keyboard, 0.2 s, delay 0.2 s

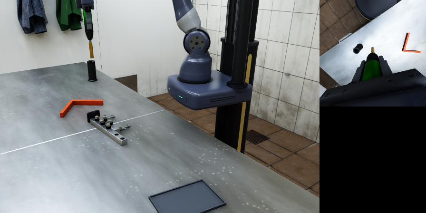R -315 177 1333, 0 100 -1, 33 -1 -94, 37. Base. Camera 1218, 0 39 92, 100 0 0

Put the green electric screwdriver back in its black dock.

> a8 f9 w31 q1 x36
